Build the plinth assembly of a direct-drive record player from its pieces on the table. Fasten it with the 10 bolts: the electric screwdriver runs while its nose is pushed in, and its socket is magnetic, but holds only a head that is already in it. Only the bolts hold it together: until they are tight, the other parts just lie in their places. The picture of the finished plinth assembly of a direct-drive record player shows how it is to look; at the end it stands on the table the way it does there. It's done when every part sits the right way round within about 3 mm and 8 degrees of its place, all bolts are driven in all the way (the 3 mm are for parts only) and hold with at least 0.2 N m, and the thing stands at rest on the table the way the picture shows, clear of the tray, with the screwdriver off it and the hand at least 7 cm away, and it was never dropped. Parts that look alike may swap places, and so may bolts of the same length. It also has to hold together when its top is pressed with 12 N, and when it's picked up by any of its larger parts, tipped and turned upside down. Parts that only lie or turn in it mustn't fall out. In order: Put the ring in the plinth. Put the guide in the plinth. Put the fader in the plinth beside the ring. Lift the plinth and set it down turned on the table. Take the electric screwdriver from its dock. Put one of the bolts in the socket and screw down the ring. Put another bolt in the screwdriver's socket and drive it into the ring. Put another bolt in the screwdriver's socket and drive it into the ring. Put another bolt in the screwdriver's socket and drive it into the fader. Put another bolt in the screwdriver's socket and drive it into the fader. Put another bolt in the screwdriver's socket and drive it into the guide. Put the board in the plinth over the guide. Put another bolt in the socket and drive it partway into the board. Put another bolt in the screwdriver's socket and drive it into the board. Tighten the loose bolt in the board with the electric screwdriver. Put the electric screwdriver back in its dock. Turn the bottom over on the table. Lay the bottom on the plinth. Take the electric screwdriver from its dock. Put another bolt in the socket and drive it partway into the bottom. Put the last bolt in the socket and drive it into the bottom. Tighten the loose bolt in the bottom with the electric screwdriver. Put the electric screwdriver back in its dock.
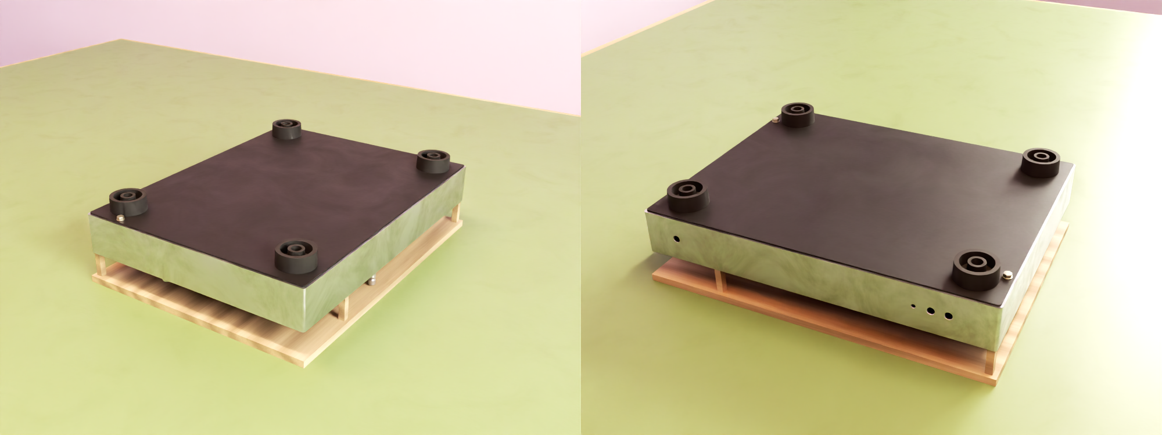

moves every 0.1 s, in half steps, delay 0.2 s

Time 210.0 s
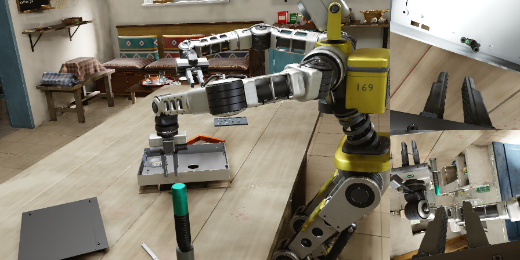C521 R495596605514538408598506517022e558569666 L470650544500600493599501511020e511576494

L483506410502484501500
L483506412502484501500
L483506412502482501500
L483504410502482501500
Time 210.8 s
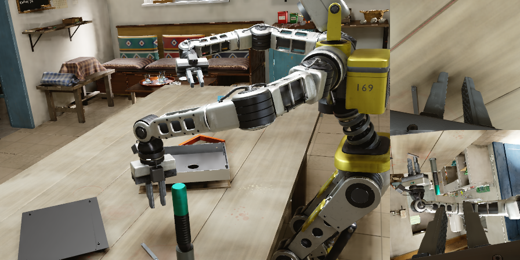C521 R495596605514538408598506517022e558569666 L462653504500600497593501537020e525580478

L483502412502482501500
L485506424502484501500
L489512439502490501500e493496505
L494514466500494500500
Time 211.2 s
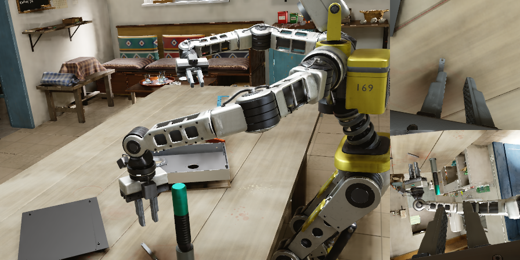C521 R495596605514538408598506517022e558569666 L458653485500600499587500549024e527581476

L497516488
hold
hold
hold
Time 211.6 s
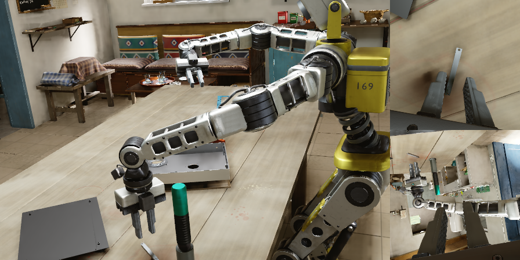C521 R494596605514538408598505517022e558569666 L457656479500600500586500552024e525580478

L500500500
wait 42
L499510502
L498524504501502498500
L498534504
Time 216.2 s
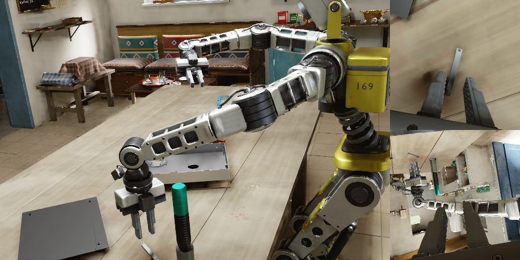C521 R495596605514538408598506517022e558569666 L457657479500600500586500552024e525581478

L497538501
L499536502
L499528502
L498518499
